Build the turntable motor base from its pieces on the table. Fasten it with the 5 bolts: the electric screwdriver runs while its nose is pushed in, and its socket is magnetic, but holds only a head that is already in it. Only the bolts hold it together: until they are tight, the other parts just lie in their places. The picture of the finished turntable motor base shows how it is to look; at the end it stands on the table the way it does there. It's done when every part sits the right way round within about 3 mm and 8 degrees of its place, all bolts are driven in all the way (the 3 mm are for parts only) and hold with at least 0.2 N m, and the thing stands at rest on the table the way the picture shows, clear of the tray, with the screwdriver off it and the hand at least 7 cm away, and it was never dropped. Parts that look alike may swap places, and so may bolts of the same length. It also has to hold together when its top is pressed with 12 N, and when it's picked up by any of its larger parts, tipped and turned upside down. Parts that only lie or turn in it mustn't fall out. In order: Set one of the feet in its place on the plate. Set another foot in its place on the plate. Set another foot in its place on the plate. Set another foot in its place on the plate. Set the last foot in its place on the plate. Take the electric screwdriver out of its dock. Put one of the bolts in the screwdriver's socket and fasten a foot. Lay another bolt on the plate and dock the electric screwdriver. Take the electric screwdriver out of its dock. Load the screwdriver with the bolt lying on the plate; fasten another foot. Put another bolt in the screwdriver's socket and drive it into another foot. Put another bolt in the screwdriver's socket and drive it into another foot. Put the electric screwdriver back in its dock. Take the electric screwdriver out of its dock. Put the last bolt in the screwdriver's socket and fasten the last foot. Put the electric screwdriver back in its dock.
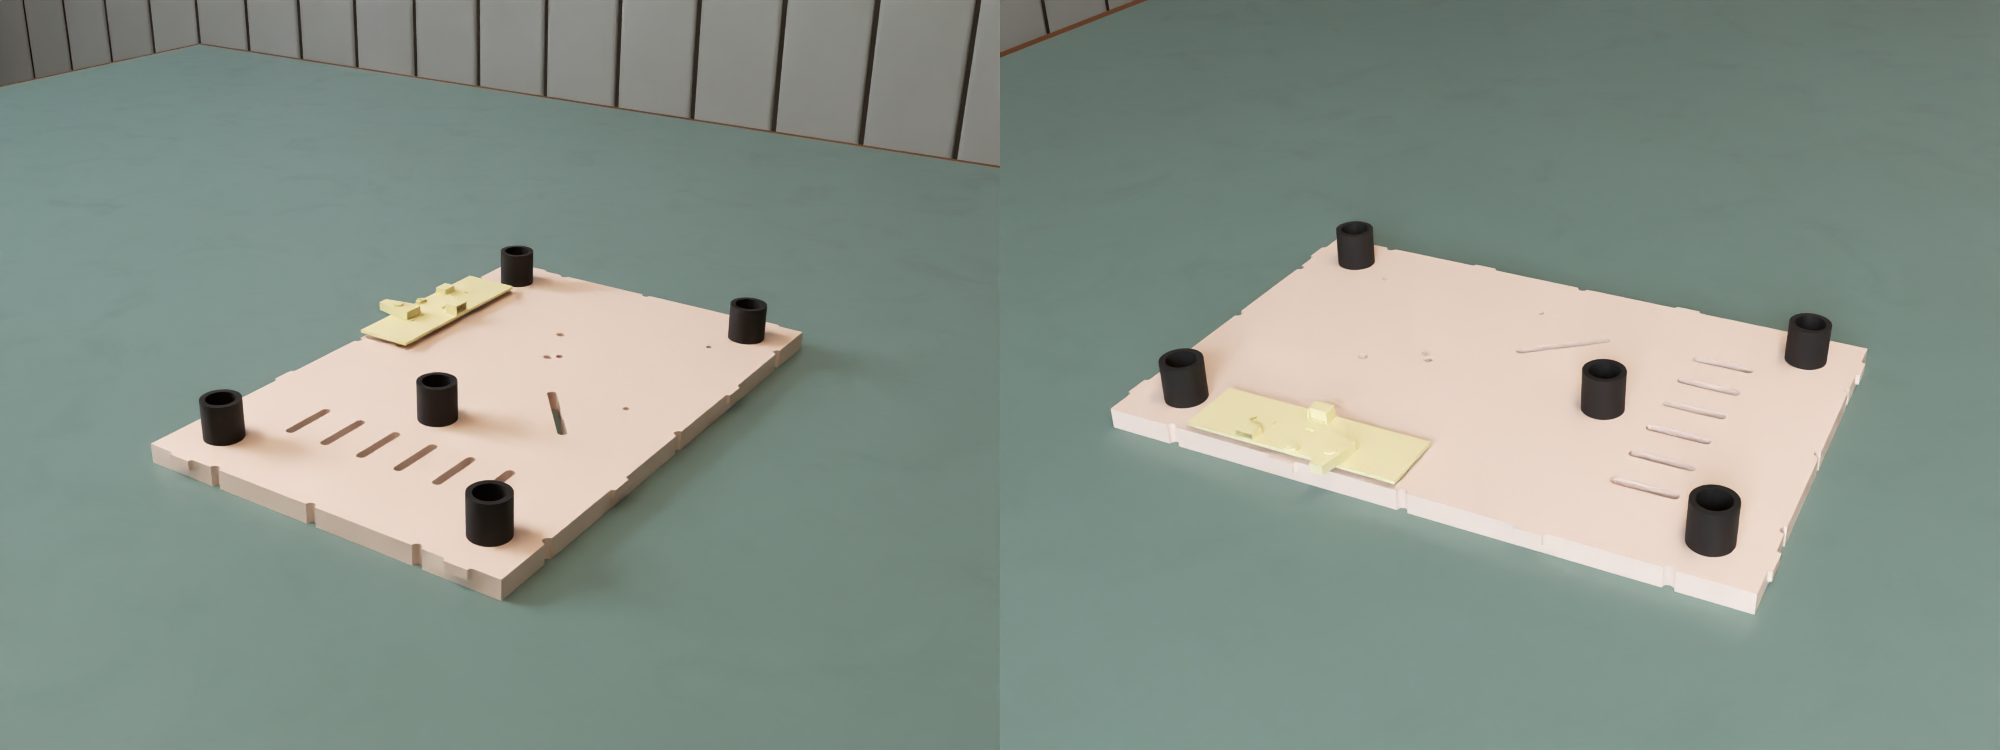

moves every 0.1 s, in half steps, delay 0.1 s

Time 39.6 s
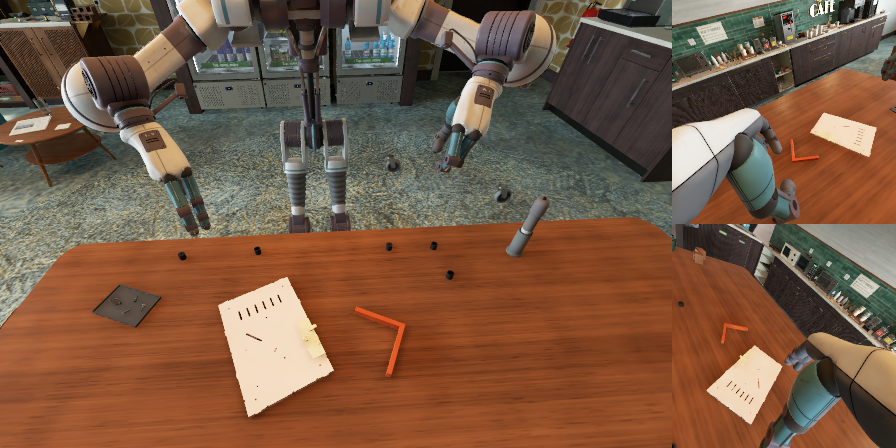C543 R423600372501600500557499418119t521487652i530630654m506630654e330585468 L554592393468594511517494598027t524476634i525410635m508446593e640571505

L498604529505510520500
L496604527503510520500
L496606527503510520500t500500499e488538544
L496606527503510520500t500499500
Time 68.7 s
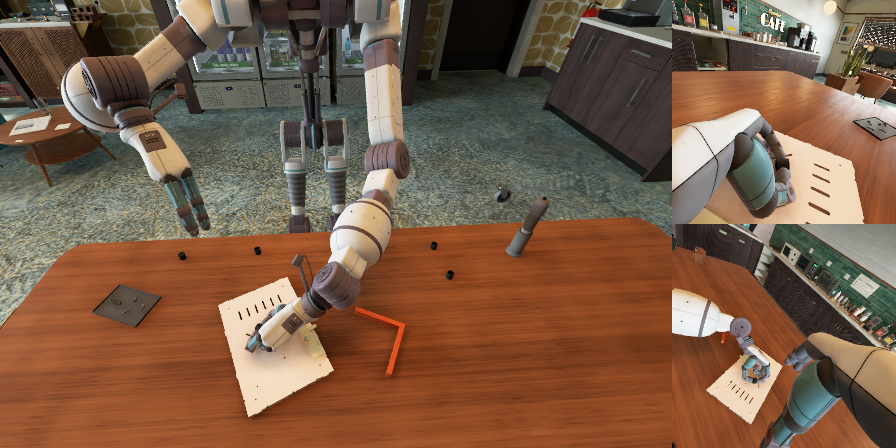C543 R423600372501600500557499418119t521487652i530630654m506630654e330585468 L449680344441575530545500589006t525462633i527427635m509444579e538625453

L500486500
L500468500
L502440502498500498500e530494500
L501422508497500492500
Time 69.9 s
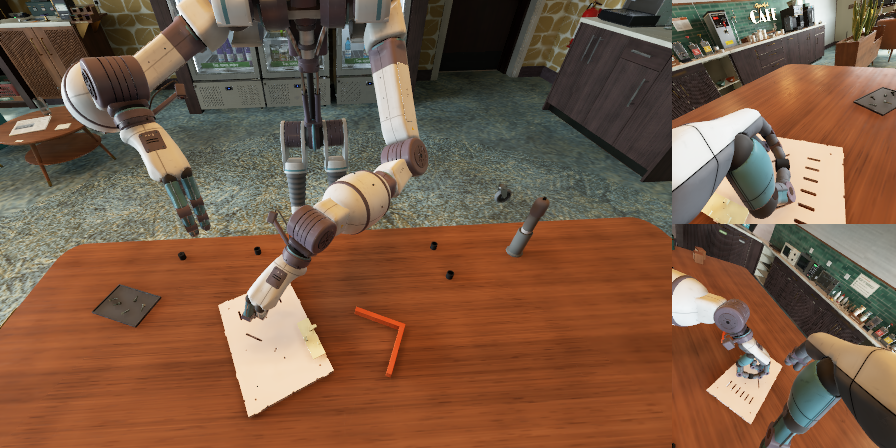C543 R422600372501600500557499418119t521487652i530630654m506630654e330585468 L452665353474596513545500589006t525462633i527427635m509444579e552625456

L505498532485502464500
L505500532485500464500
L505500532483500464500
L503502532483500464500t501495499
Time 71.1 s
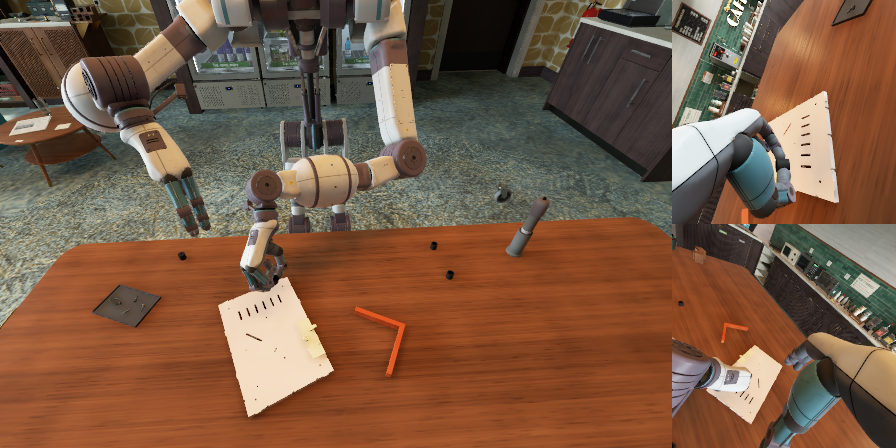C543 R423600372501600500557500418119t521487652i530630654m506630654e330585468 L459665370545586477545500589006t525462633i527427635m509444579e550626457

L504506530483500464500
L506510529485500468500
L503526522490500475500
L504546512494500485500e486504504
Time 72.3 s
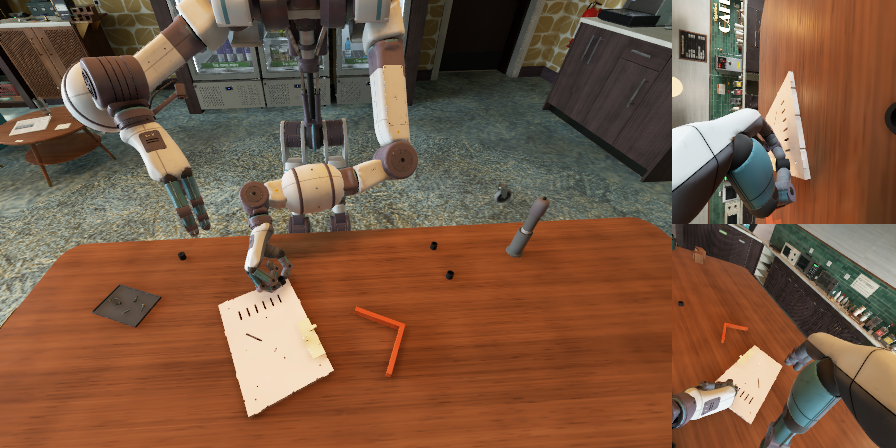C543 R423600372501600500557499418119t521487652i530630654m506630655e330585468 L461674376566567467545500589006t525462633i527427635m509444579e545628458

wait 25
L500502500t502494498
L498506498
L498510498
L498510498
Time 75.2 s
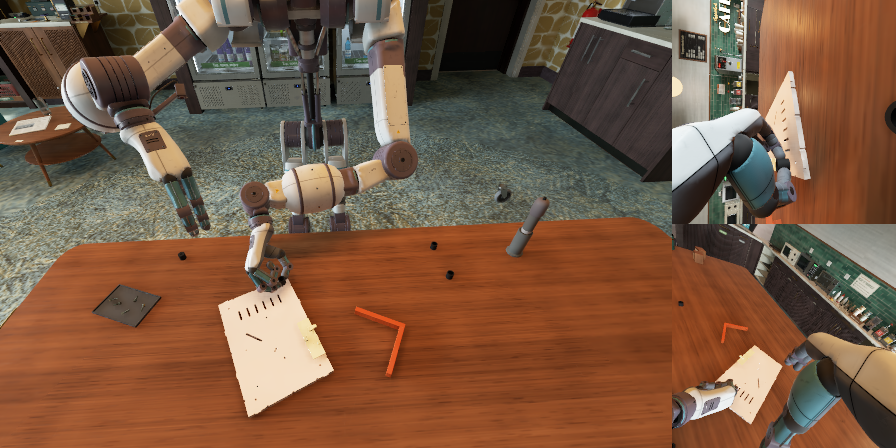C543 R423600372501600500557499418119t521487652i530630654m506630654e330585468 L461675376566567467545500589006t526462633i527427635m509444579e544628458

L498510498
L498508498t500495498
L500508500
L500506500
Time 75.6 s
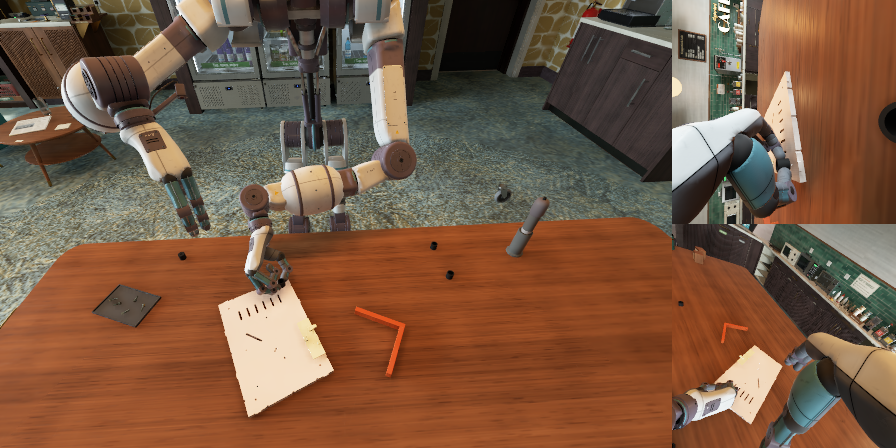C543 R422600372501600500557499418119t521487652i530630654m506630654e330585468 L461676376566567467545500589006t526462633i527427635m509444579e544629458

L500506500
L500504500
L500504502t500497499i500502499
Lt501500500i500501500
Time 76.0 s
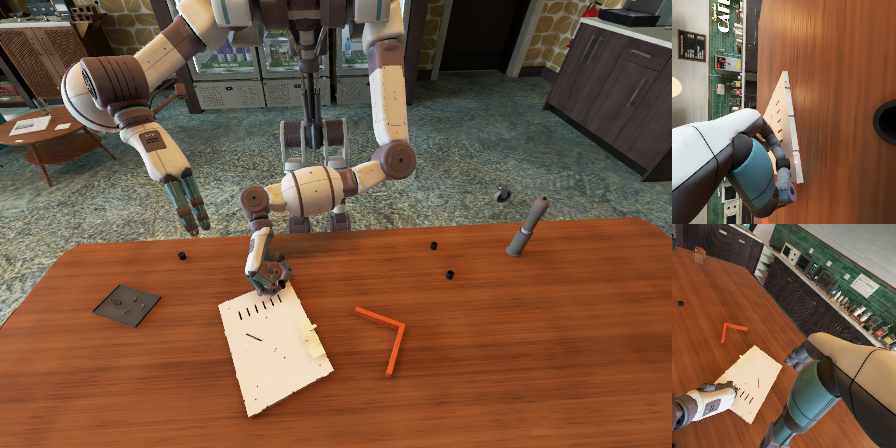C543 R422600372501600500557499418119t521487652i530630654m506630654e330585468 L461678376566567467545500589006t526462633i527427635m509444579e543629459

Lt500501500i500499500
Lt500501500
Lt500501500i500499500
Lt500501500i500499500
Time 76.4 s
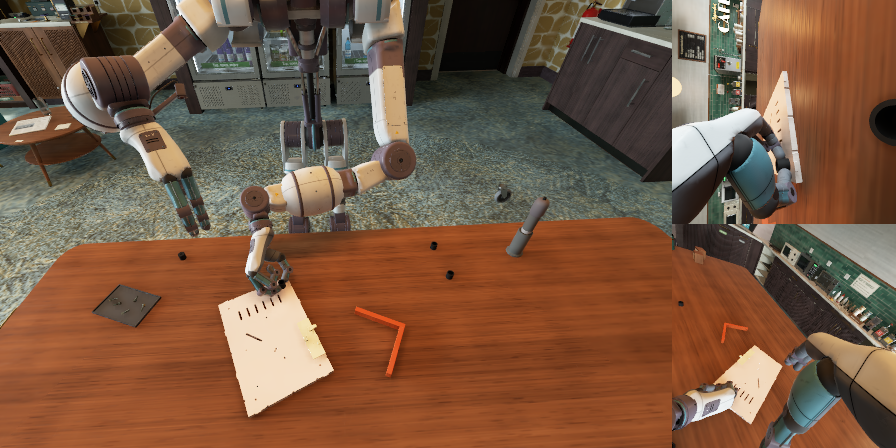C543 R422600372501600500557499418119t521487652i530630654m506630654e330585468 L461678376566567467545500589008t526463634i527425636m509444579e543629459

Lt500506501i499495500m500500501
Lt499509501i498488499m500501506
Lt499511500i499488499m500500507
Lt498509499i499493499m500500507
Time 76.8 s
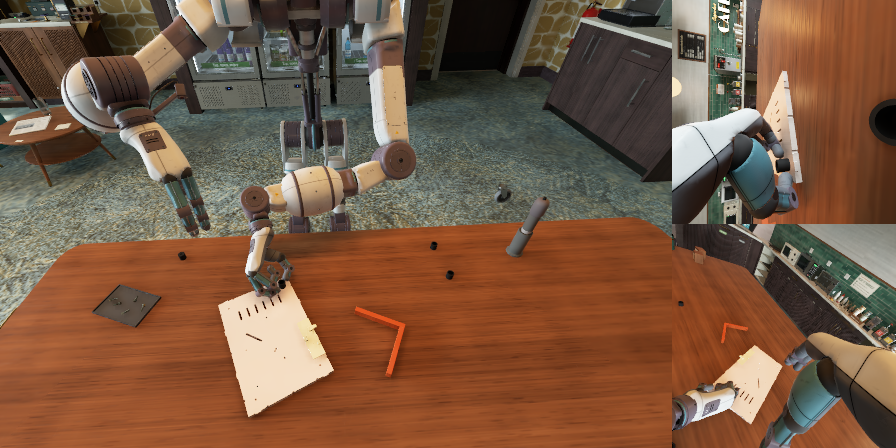C543 R422600372501600500557499418119t521487652i530630654m506630655e330585468 L461678376566567467545500589022t525472634i525415635m509445584e543629459

Lt499502499i500498500m500500507
Lt500497499m500501506
Lt500494500m500501505
Li500501500
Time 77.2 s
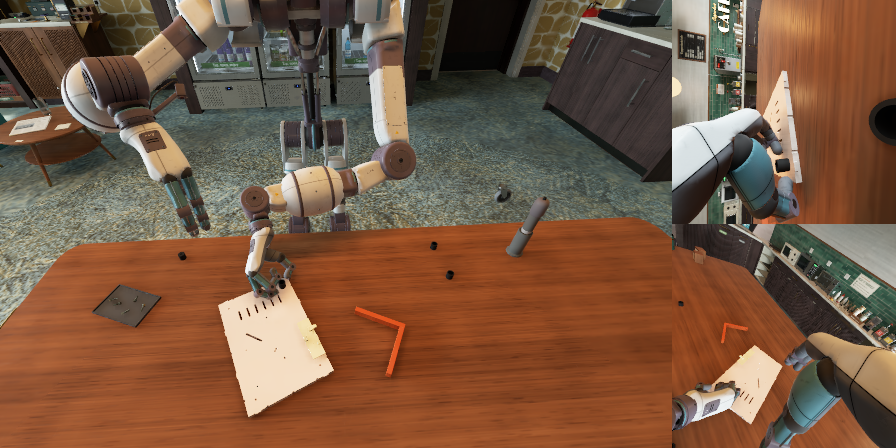C543 R422600372501600500557499418119t521487652i530630654m506630654e330585468 L461678376566567467545500589024t524474633i525413635m509445591e543629459

hold
Lt500499500
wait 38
Rm500499500
Ri498500500m500485501
Ri495500500m500447484
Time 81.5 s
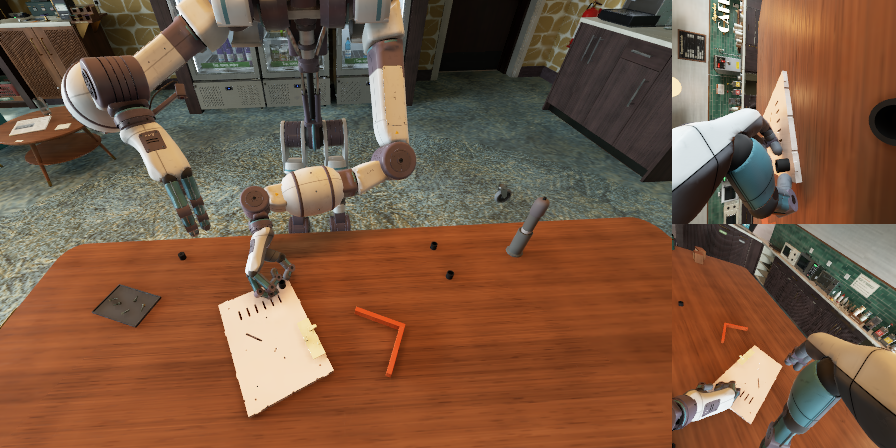C543 R422600372501600500557499418119t521486652i530630654m506629655e330585468 L461678376566567467545500589020t524470633i525414635m509446593e543629459

Ri493500499m502430455
Ri494500499m503446446
Rm502477460
hold
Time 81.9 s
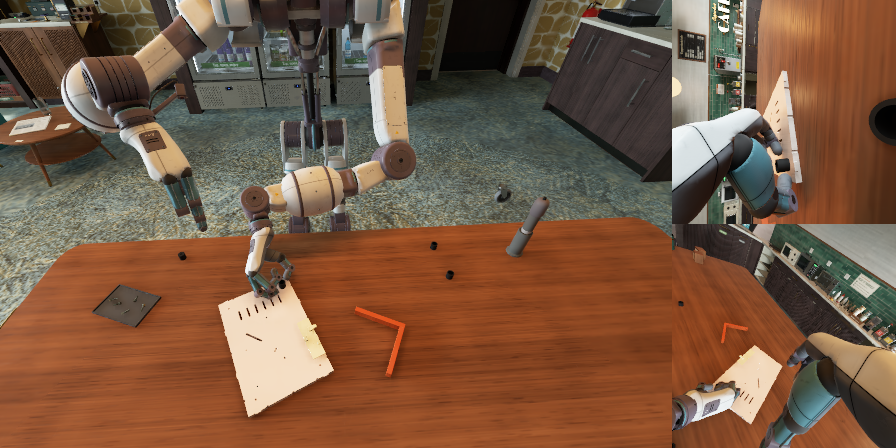C543 R422600372501600500557499418086t521486652i522629653m508556607e330585468 L461678376566567467545500589020t524470633i525414635m509446593e543629459

Rm500498492
Rm500500495
hold
hold
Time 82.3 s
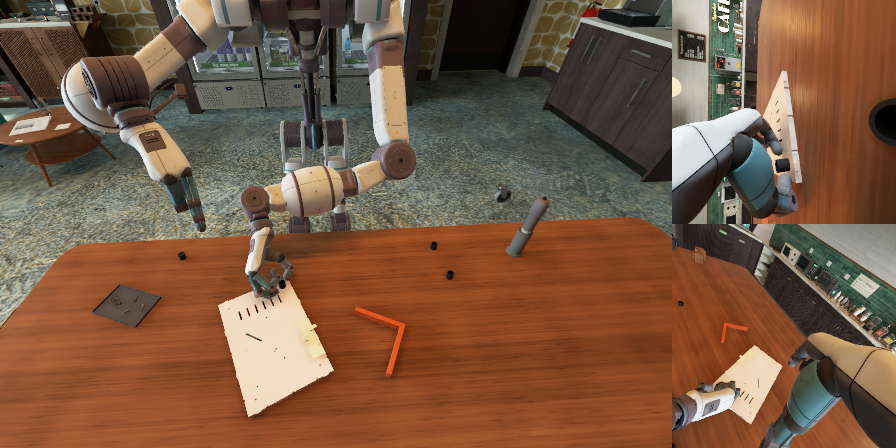C543 R422600372501600500557499418085t521486652i522629653m508554594e330585468 L461678376566567467545500589020t524470633i525414635m509446593e543629459

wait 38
Rt500501500i500493502
R501510506t500504501i500488502 L500488500
R502524514t500507501i500486501 L500470498
R506546529t500509501i500488500 L502444500e510486482
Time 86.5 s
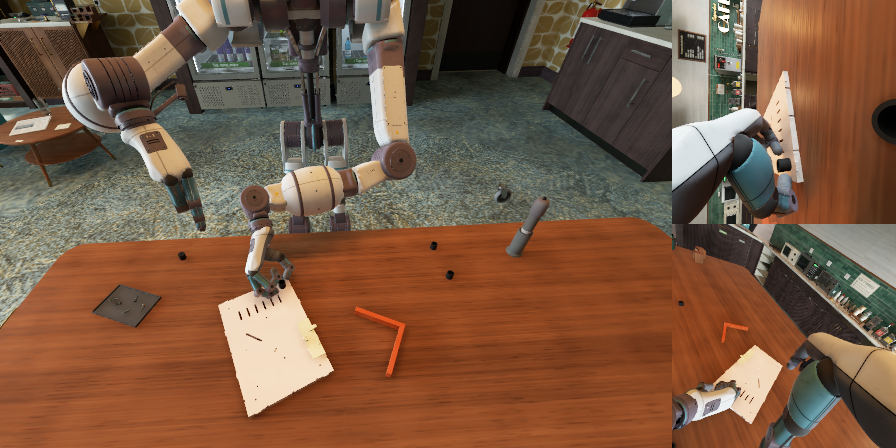C543 R423602373501600500557500418075t522490653i522617655m508554594e330585469 L461675376566567466545500589020t524470633i525414635m509446593e544629459

R508560541t500511500i500490500 L506424501t500502500i500498500
R509574549t500511500i500490500 L533424503501498506500
R510580553t500511500i500489494 L563442505504496512500
R512584553t500511500i501489488 L592468509506494515500e590494521
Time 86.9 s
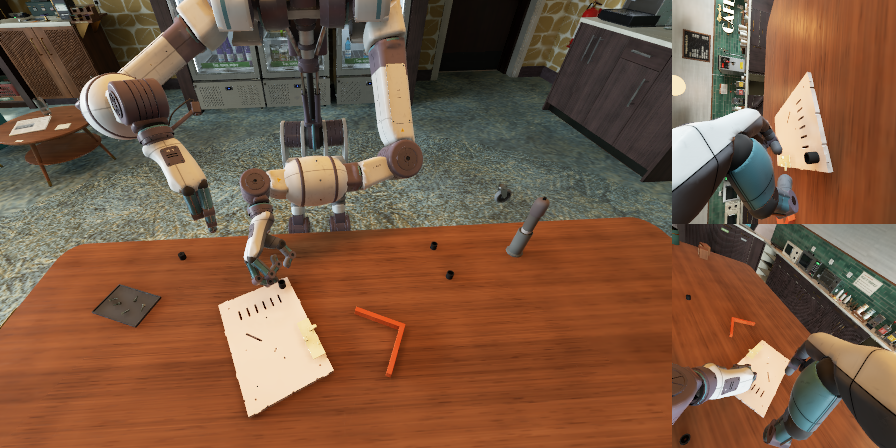C543 R424614381501600500557499418057t522502653i522606654m508554594e328587476 L465663376564569467545501589022t524472633i525412635m509446593e548626456

R512584555t500509498i502490484 L603486511507492517500
R510584553t500510492i502492487 L607498511507492517500
R508584553t502511484i501497493 L607500511507494517500e602486546
R506584554t502510482i501497497 L606498509507494517500
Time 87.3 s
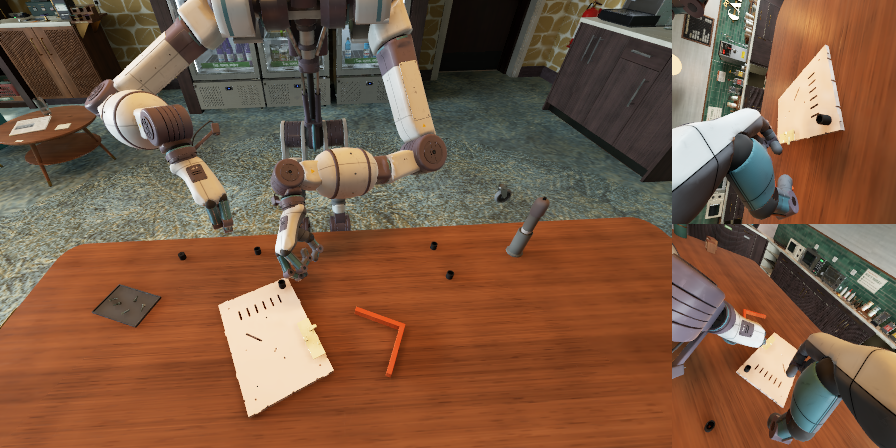C543 R427631392501600500557499418037t522516649i524591637m508554594e326591487 L485660379557578473541502591023t524472633i525412635m509446593e567625463

R508586555t501508488i500497499 L606500509507494519500
R510586555 L607502511507494519500e597474553
R510584553t500503499i500499500 L606500509507494517500
R509580549 L606500509507494517500
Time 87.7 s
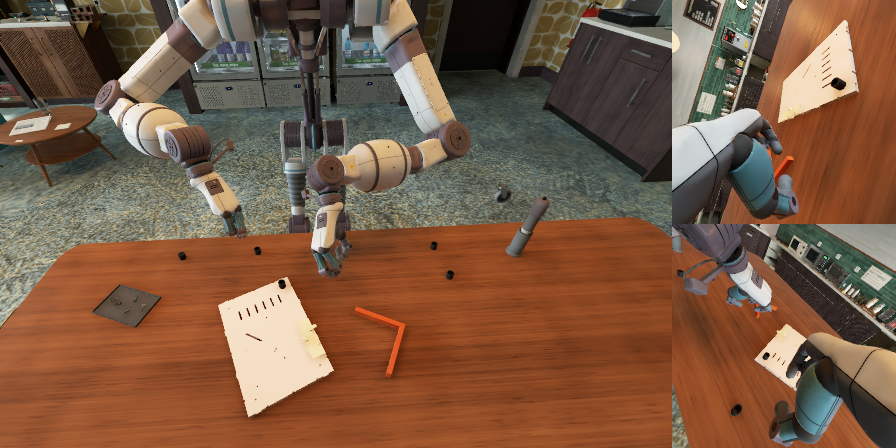C543 R429650404501600500556499417025t524526634i525589635m508554594e325595499 L508660381546587479537503593023t524472633i525412635m509446593e592619475

R509580545t500502500 L605502511507492519500e591456555
R507572533 L605500511507492519500
R503562518 L606498509507494519500
R501546506 L606500509507494519500
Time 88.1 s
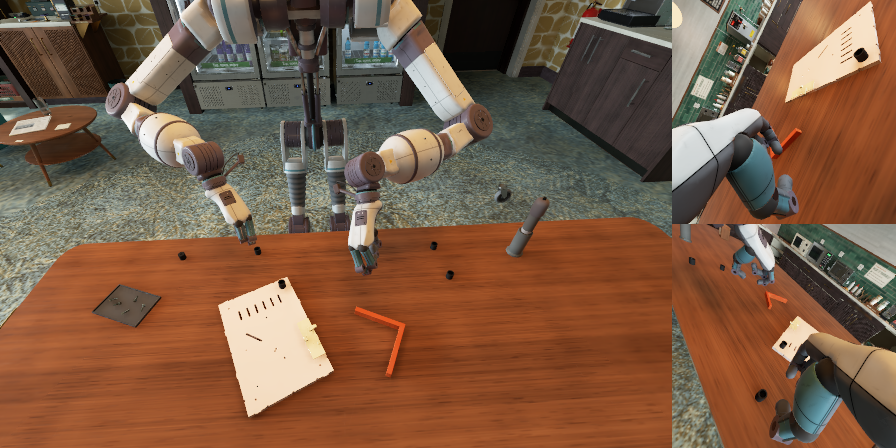C543 R430665411501600500556499417024t524528634i525589635m508554594e327600506 L529661383535593486532503595023t524472633i525412635m509446593e610610486

R500532500 L607502511507494519500
R500516500 L607500511507494519500e575430556
L607500511507494519500
L607498511505494520500
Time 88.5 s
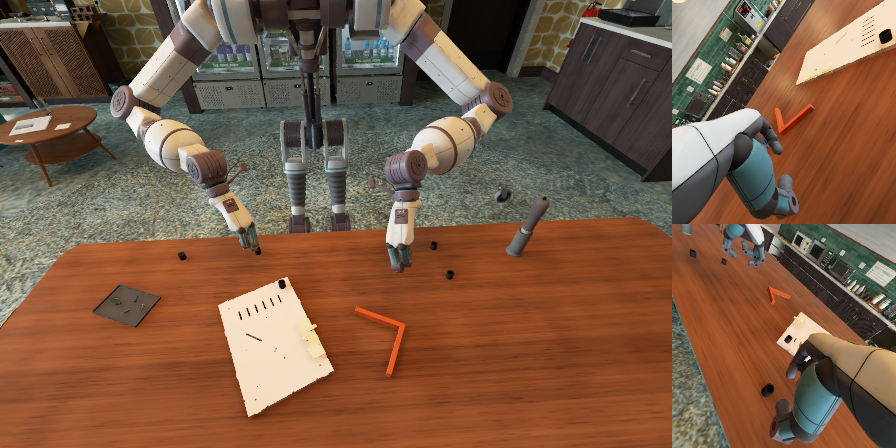C543 R430669411501600500556499417023t524528634i525589635m508554594e328601507 L550661385523597491528502596023t524472633i525412635m509446593e625596497

L605502513507494519500
L606500509507494519500
L606500509507494519500e550420537
L604502509505494520500
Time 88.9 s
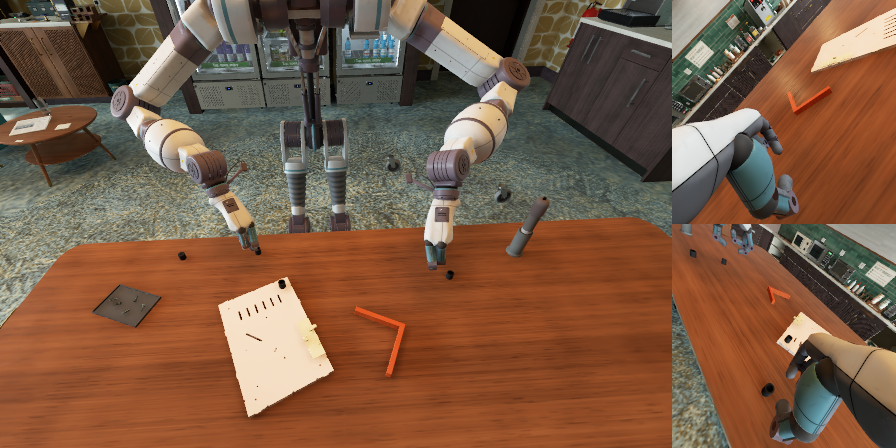C543 R430669411501600500556499417023t524528634i525589635m508554594e328601507 L568661387512599496524501597023t524472633i525412635m509446593e633586505

L600504510505494518500
L576516507504496514500
L547536505503498510500
L519544503
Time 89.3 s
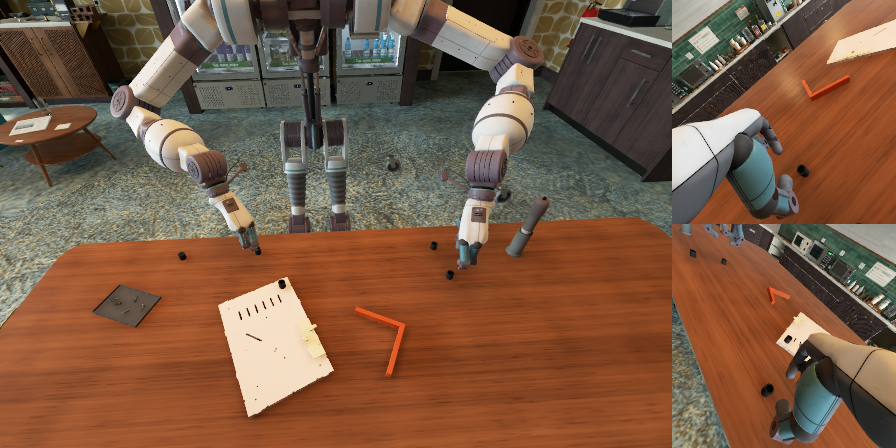C543 R430669411501600500556499417023t524528634i525589635m508554594e328601507 L586665389500600500521500598023t524472633i525412635m509446593e641573511

L506532501
L500514500
hold
L500500500
